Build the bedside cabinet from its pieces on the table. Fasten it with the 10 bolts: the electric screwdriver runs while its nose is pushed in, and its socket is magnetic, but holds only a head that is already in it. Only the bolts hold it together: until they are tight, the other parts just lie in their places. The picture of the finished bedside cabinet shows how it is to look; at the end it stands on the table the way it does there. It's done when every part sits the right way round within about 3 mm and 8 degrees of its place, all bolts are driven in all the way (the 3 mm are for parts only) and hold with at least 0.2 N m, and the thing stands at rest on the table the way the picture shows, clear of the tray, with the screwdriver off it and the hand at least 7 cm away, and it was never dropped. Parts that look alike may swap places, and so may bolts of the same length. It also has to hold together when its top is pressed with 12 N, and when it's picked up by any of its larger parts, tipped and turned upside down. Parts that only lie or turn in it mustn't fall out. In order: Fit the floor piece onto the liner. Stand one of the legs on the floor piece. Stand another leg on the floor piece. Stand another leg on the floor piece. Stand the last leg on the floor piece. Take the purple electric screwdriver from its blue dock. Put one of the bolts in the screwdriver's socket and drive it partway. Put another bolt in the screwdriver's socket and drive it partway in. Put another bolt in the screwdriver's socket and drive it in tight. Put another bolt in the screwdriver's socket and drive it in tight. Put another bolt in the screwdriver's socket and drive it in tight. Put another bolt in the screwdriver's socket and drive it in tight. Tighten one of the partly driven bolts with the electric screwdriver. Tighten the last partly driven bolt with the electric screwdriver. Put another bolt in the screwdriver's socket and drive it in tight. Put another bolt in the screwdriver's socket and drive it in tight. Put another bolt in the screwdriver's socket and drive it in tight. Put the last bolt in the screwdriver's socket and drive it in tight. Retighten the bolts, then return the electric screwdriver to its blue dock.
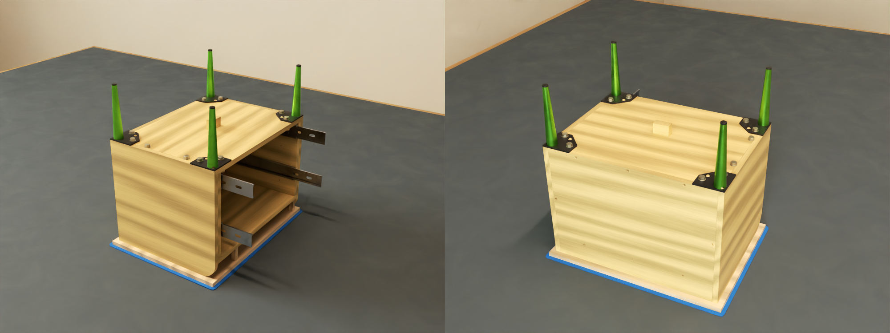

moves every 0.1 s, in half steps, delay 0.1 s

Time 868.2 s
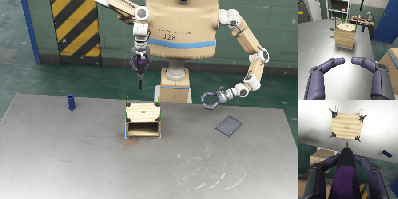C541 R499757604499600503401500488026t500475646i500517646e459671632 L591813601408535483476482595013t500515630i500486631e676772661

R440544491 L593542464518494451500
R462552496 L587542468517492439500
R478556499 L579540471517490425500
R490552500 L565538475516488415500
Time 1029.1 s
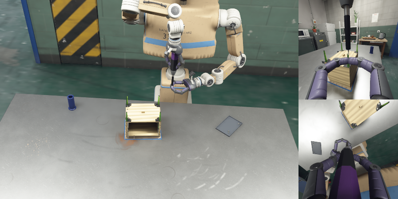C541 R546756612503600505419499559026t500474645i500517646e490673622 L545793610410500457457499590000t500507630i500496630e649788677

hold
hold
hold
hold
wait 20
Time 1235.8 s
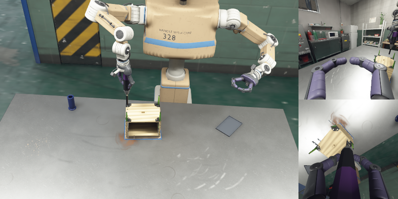C541 R485774591506600507428500569027t500474646i500518646e447688627 L623760574428501430430499572005t500511630i500489631e689757677

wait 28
R498498502
R500512502
R500528500
R500532502
R498524502
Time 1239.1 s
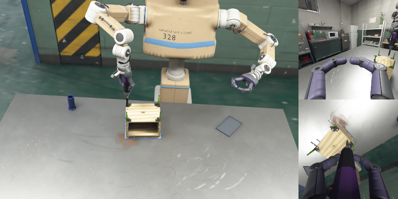C541 R485779591506600507428500569027t500474646i500518646e447689626 L623760574428501430430499572005t500511630i500489631e689757677

R498512504
hold
hold
R500494502
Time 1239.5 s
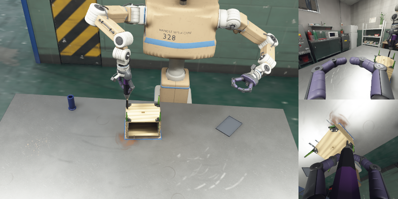C541 R485782591506600507428500569027t500474646i500518646e446692625 L623760574428501430430499572005t500511630i500489631e689757677

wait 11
R498498502
R498502502
R498504504
R498504504
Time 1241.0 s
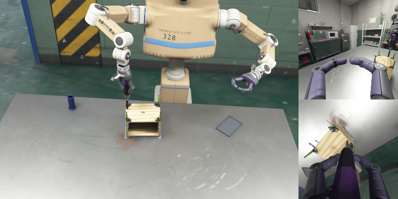C541 R485782591506600507428500569027t500474646i500518646e446692625 L623760574428501430430499572005t500511630i500489631e689757677

R500502504
R500502502
R500506502
R498508500
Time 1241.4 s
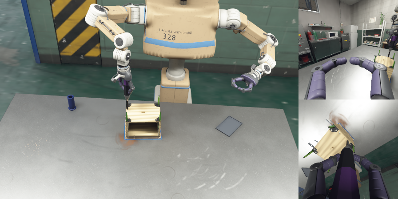C541 R485783591506600507428500569027t500474645i500518646e446693625 L623760574428501430430499572005t500511630i500489631e689757677

R498508502
R498508504
R498508504
Ri500463479
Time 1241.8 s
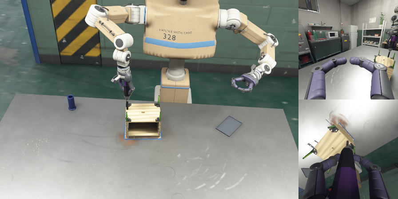C541 R485784591506600507428500569027t500474646i500518646e446693624 L623760574428501430430499572005t500511630i500489631e689757677

R496498504500500500500
R498492504
R498486504i500462478
R498484504
